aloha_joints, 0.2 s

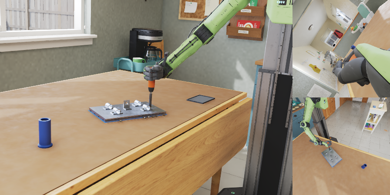R joints -17 43 65 50 132, 425 -409 194, 59 81 2, 81 -59 0, 0, tips 35 64 102, 20 38 68, 6 37 67, -9 34 61. Torso joints 811. Base. Camera 1667 365 466, -81 -54 -25, -57 82 5
[-0.302, 0.757, 1.131, 0.867, 2.302, 0.00, 0.035, 0.064, 0.102, 0.020, 0.038, 0.068, 0.006, 0.037, 0.067, -0.009, 0.034, 0.061, 0.811, 0.000, 0.000, 0.000]

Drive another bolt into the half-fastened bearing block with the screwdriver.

[-0.304, 0.755, 1.130, 0.863, 2.303, 0.00, 0.034, 0.065, 0.102, 0.022, 0.046, 0.057, 0.005, 0.046, 0.056, -0.010, 0.042, 0.055, 0.811, 0.000, 0.000, 0.000]
